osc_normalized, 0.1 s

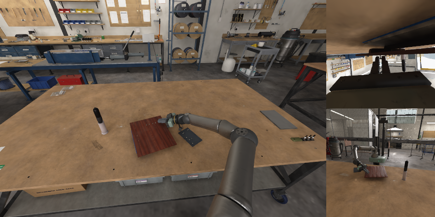R 720 102 814, 38 85 -37, -91 41 -1, 6. Base. Camera 19 142 1453, 80 -7 -60, -9 -100 0

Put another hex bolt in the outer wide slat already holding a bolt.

[0.000, 0.001, -0.007, 0.000, 0.000, 0.000, 1.00, 0.000, 0.000, 0.000]
